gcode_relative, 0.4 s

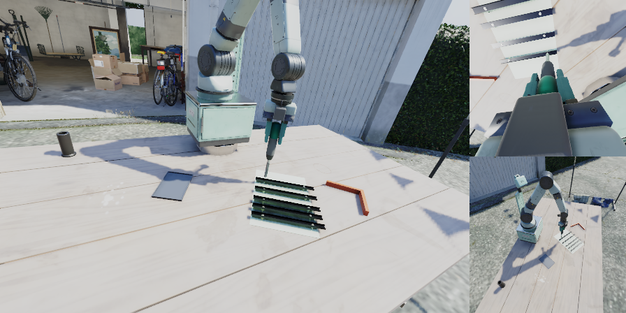R 341 54 184, 1 0 -100, -56 -83 0, 34. Camera 861 -372 451, -77 43 -47, 43 90 11

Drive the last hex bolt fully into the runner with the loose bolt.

G91 G1 X1.1 Y0.1 Z-2.3 A0.0 B0.0 C0.0 S0.4
